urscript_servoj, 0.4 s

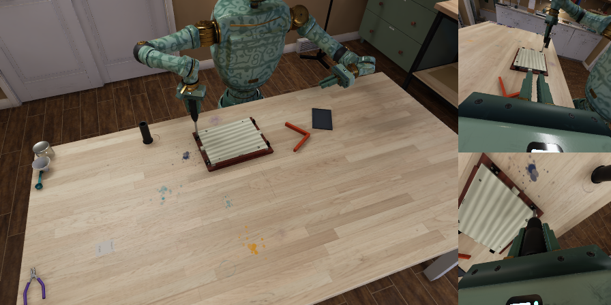R joints 110 77 -86 112 -127 122 24, 451 -399 178, 0 0 -100, -51 -86 0, 33. L joints 52 44 -21 96 149 -93 149, 530 172 223, 0 -97 -24, -100 0 0, 11. Torso joints 213. Base. Camera 1466 -570 1030, -64 20 -74, 32 95 -1
servoj([1.9136, 1.3510, -1.4964, 1.9633, -2.2203, 2.1328, 0.4209]) # right
rq_move(179) # right
servoj([0.9147, 0.7639, -0.3723, 1.6696, 2.6079, -1.6199, 2.5934]) # left
rq_move(230) # left
set_torso([0.213])
set_base([0.000, 0.000, 0.0000])

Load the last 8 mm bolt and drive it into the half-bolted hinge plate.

servoj([1.9084, 1.3507, -1.4963, 1.9615, -2.2198, 2.1258, 0.4236]) # right
rq_move(255) # right
set_base([0.000, 0.000, -0.0001])
